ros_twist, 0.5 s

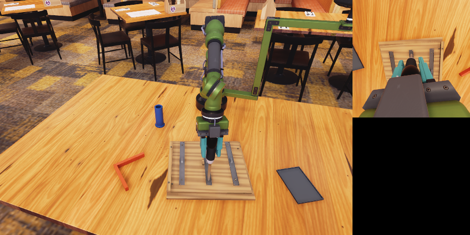R 517 92 166, 23 8 -97, 39 -92 2, 39. Camera 1059 164 720, -75 -26 -60, -31 95 -2

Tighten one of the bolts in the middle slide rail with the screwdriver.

twist: {linear: {x: 0.000, y: 0.000, z: -0.012}, angular: {x: 0.00, y: 0.00, z: 0.00}}
gripper: {position: 0.029}
